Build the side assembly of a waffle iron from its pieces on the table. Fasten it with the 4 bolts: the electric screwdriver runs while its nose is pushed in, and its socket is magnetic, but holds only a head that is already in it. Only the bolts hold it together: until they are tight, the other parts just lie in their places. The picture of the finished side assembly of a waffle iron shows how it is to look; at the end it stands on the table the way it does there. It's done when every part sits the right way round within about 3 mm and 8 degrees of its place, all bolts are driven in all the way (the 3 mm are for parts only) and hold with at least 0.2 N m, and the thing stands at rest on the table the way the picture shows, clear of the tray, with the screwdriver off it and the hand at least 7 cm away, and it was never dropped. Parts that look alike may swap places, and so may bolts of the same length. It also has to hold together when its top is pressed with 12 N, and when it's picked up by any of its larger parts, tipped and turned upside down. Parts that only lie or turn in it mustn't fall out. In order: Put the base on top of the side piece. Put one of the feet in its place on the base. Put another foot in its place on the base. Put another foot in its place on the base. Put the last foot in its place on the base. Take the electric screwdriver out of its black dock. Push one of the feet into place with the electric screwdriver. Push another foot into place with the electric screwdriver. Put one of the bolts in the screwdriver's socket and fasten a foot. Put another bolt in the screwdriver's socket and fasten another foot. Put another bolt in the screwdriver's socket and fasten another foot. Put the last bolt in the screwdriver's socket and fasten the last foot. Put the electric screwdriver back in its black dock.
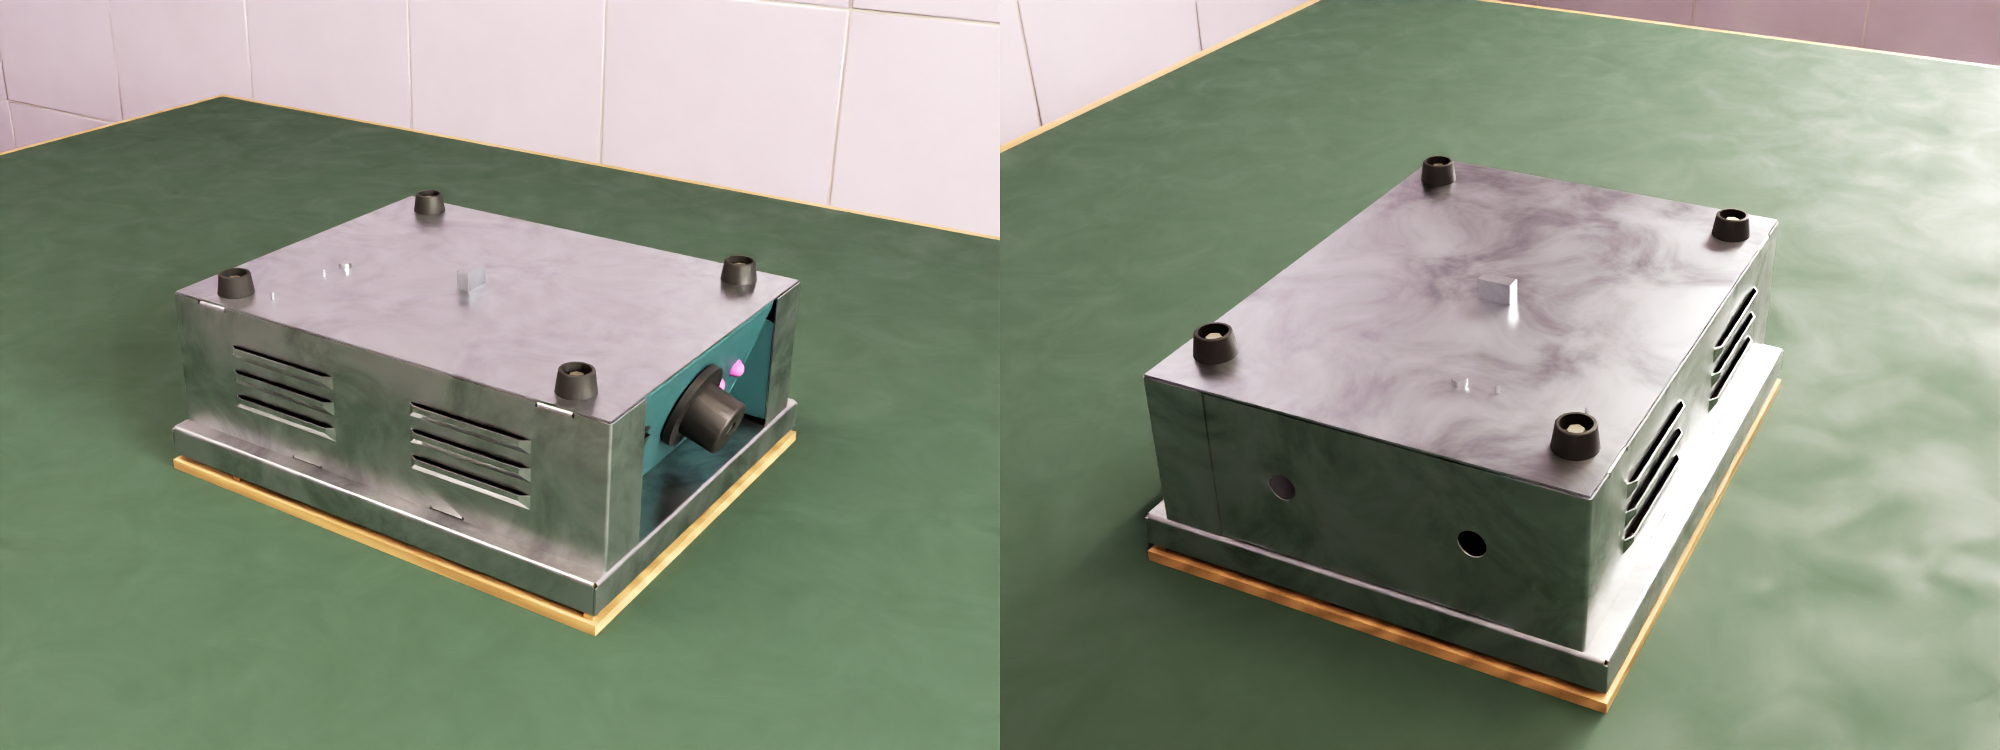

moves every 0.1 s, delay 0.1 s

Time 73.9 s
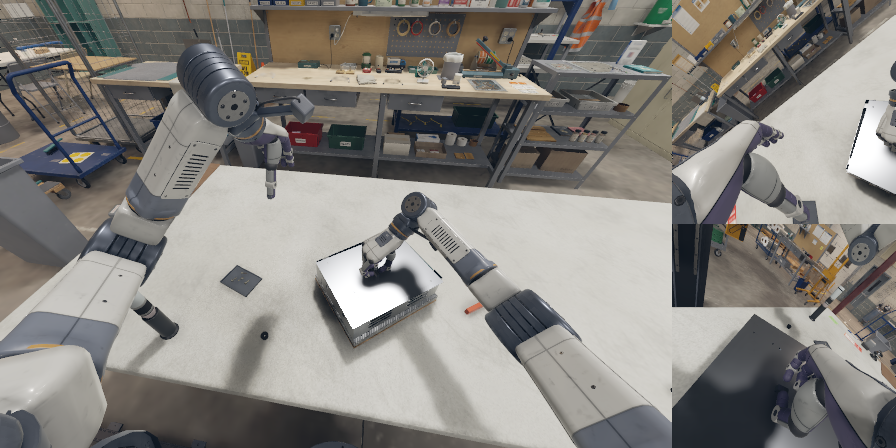C544 R526645353495599491408492462014t517526606i518566607m506544570r490541562l479539557e579599295 L469570361500600500486500401096t515512623i521394624m504394625r487393622l472396602e410579317

R501482499t500502500
R500481500l500500501
R499485500
R500489500t500501500
R501495500
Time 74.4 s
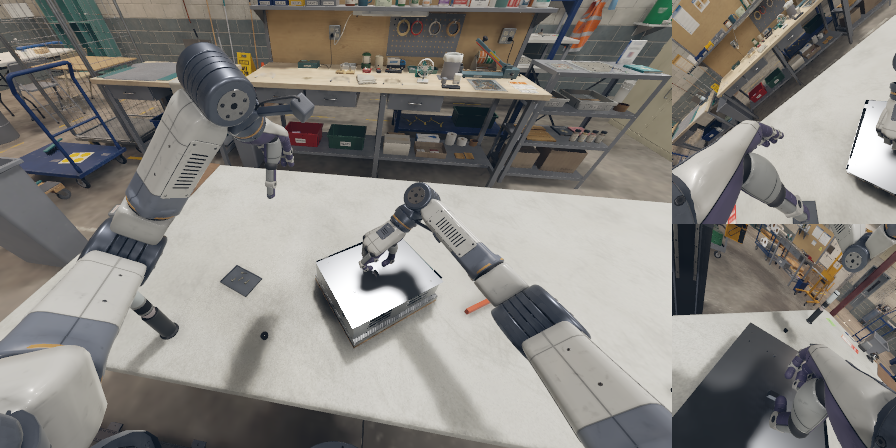C544 R526637353495599491408492462015t517525606i517568607m507543574r490541566l479539559e581597296 L469570361500600500486500401096t515512623i521394624m504394625r487393622l472396602e410579317

R501498500
hold
R499500500
hold
hold
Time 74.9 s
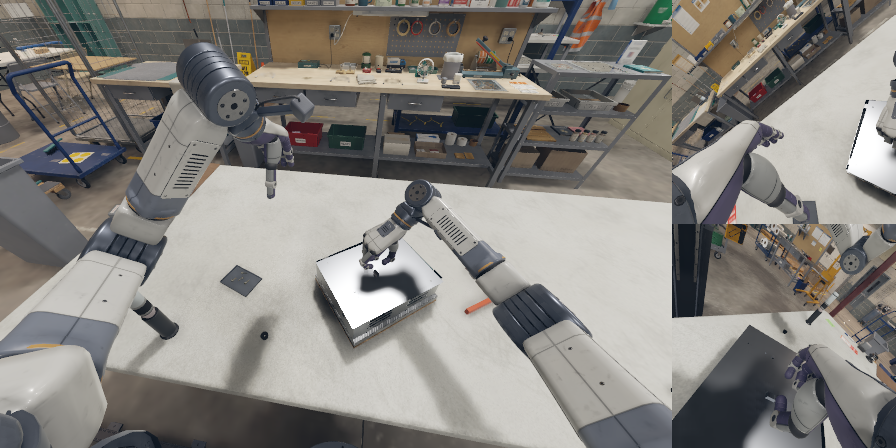C544 R526636353495599491408492462014t517526607i517568607m507543574r490541566l479539559e581597296 L469570361500600500486500401096t515512623i521394624m504394625r487393622l472396602e410579317

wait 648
Ri500500501
Rt501497506i499505508
Rt501485515i497518516
Rt502473517i498531515
Rt499471511i500530507
Rt499477502
